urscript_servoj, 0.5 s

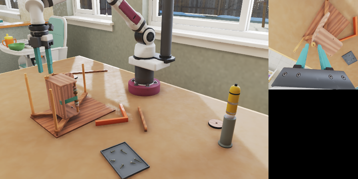R joints 11 39 67 -26 87 -66, 480 -94 970, 0 -1 -100, -50 87 0, 32. Camera 865 758 1261, -66 -64 -40, -69 72 0
servoj([0.1905, 0.6834, 1.1763, -0.4490, 1.5256, -1.1546])
rq_move(151)

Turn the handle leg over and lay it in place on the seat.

servoj([0.1902, 0.6791, 1.1554, -0.4624, 1.5593, -1.1685])
